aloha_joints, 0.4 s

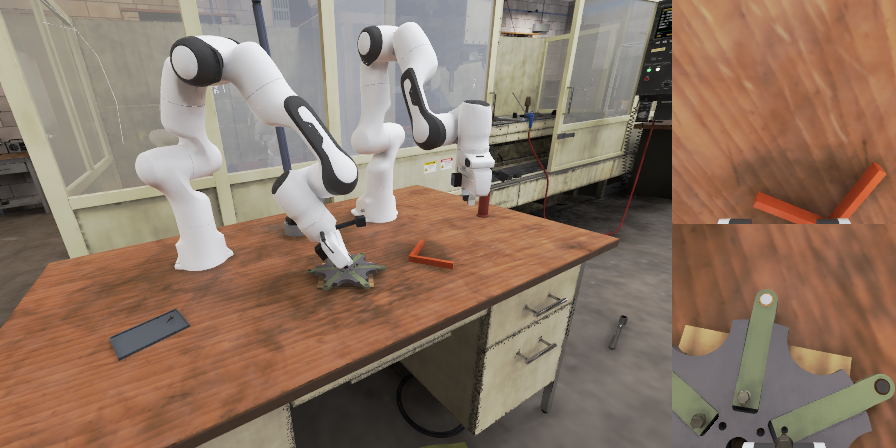R joints 28 24 17 131 118 10 -144, 444 -17 71, 19 52 -83, 94 -35 0, 8. L joints -14 -5 8 152 1 33 -126, 480 401 171, 0 0 -100, 87 -49 0, 30. Camera 1143 -393 473, -84 42 -35, 47 88 -6
[-0.237, -0.084, 0.143, 2.652, 0.020, 0.572, -2.195, 0.38, 0.495, 0.421, 0.289, 2.286, 2.058, 0.168, -2.511, 0.10]

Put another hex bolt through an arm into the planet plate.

[-0.237, -0.084, 0.143, 2.653, 0.020, 0.572, -2.195, 0.38, 0.524, 0.469, 0.245, 2.261, 2.130, 0.193, -2.597, 0.00]
